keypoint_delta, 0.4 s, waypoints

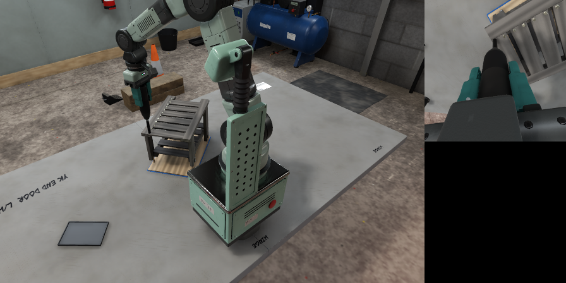R -259 529 931, 1 100 0, 53 0 85, 37. Camera 1644, -1 61 79, 100 2 0

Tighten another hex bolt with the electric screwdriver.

R501503500504500508494500491
